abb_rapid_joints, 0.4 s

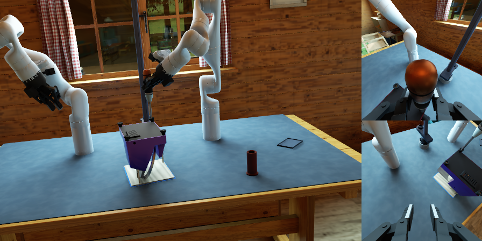R joints -48 37 -63 77 8 100 135, 420 -342 331, -34 35 -88, 54 84 12, 33. L joints 6 24 -13 95 -44 92 -52, 303 30 351, -59 -59 -55, -70 71 -1, 35. Camera 1786 22 599, -96 8 -27, 11 99 -8
T_ROB_R: MoveAbsJ [-48.3,37.3,-63.5,77.0,8.2,100.4,135.1], vmax, fine, tool0;
T_ROB_R: g_MoveTo 33.3;
T_ROB_L: MoveAbsJ [6.4,24.0,-12.6,95.4,-43.8,92.0,-52.3], vmax, fine, tool0;
T_ROB_L: g_MoveTo 34.6;

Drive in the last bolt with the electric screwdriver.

T_ROB_L: MoveAbsJ [6.6,22.6,-12.5,93.8,-43.7,93.8,-54.7], vmax, fine, tool0;
T_ROB_L: g_MoveTo 1.4;
